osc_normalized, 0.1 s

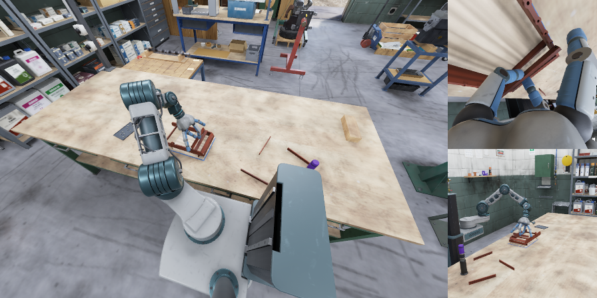R 271 -441 88, -48 4 -88, -88 6 48, 1, tips 0 -9 158, 107 0 151, 0 11 158, -107 0 151. Base. Head -75 54. Camera -41 92 778, 15 -57 -81, -97 -26 0

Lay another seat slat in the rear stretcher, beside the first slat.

[-0.011, 0.004, -0.011, 0.000, 0.000, 0.000, 1.00, 0.000, 0.000, 0.000, 0.000, 0.000, 0.000, 0.000, 0.000, 0.000, 0.000, 0.000, 0.000, 0.000, 0.000, 0.000, 0.000, 0.000]
